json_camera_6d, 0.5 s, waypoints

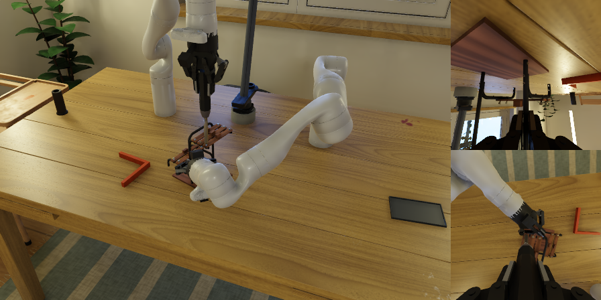R -56 -170 1030, 1 83 56, -89 -25 38, 30. L -104 40 1213, -29 -14 95, -95 19 -27, 6. Camera 814, -1 -82 -57
{"right": {"position": [-0.056, -0.170, 1.030], "rotation": [-0.450, 0.506, -0.736, -0.893, -0.249, 0.376], "gripper": 0.030}, "left": {"position": [-0.104, 0.040, 1.213], "rotation": [0.138, 0.973, 0.187, -0.946, 0.185, -0.266], "gripper": 0.006}}

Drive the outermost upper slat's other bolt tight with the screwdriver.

{"right": {"position": [-0.054, -0.168, 1.031], "rotation": [-0.450, 0.502, -0.738, -0.893, -0.255, 0.371], "gripper": 0.020}, "left": {"position": [-0.102, 0.047, 1.218], "rotation": [0.142, 0.974, 0.178, -0.946, 0.186, -0.267], "gripper": 0.000}}
